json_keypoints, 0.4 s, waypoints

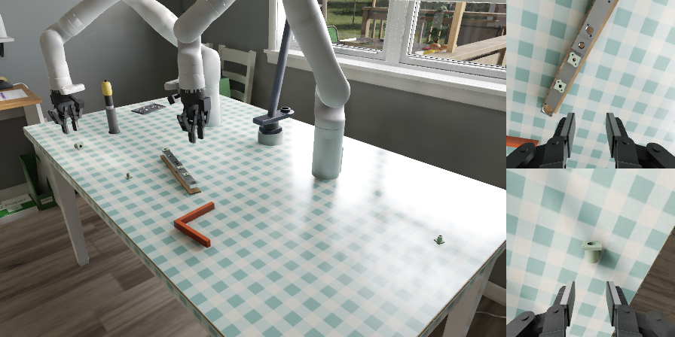R 610 -460 848, 1 0 -100, 94 35 0, 34. L 385 71 912, -1 1 -100, -96 -29 0, 34. Camera 980 1032 1339, -59 -68 -44, -76 65 -1
{"right": {"points": [609.0, -460.0, 967.5, 584.4, -469.8, 847.4, 635.0, -451.0, 847.6]}, "left": {"points": [386.3, 70.2, 1032.3, 359.7, 63.4, 912.4, 411.1, 79.2, 912.2]}}

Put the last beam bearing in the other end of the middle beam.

{"right": {"points": [607.7, -461.5, 959.5, 583.2, -471.3, 839.4, 633.7, -452.4, 839.7]}, "left": {"points": [386.1, 70.0, 1032.3, 359.7, 63.4, 912.3, 411.1, 79.3, 912.2]}}
